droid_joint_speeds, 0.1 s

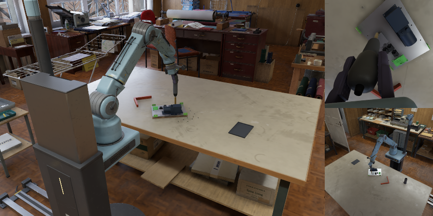R joints 8 43 13 84 -47 64 -99, 652 -42 965, 5 -25 -97, -98 -20 0, 34. Torso joints 526. Base. Camera -697 -812 1543, 75 49 -44, 53 -85 -2

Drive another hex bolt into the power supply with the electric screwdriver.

[0.01, -0.01, 0.00, -0.01, 0.00, 0.02, -0.02, 0.73, 0.000, 0.000, 0.000, 0.00]
